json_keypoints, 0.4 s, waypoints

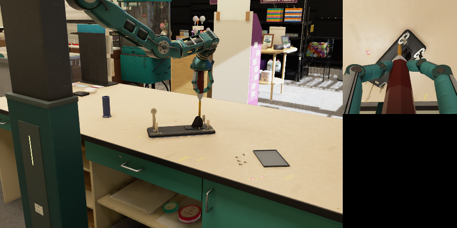R 624 -122 192, -5 0 -100, -52 -86 2, 24, tips 0 -21 151, 18 11 151, -16 9 151. Base. Camera -717 -969 543, 76 58 -28, 60 -80 -1
{"arm": {"points": [629.3, -122.9, 311.5, 635.0, -103.6, 191.2, 612.2, -141.3, 192.1], "thumb": [0.0, -21.3, 151.0], "index": [18.4, 10.6, 150.9], "middle": [-15.9, 9.2, 151.1]}, "base": [0.0, 0.0, 0.000]}

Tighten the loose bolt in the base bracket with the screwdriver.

{"arm": {"points": [624.1, -119.6, 318.2, 626.1, -106.8, 198.0, 610.7, -131.2, 198.6], "thumb": [-1.0, 4.6, 136.1], "index": [-0.6, -13.4, 134.9], "middle": [0.1, -11.8, 138.0]}}
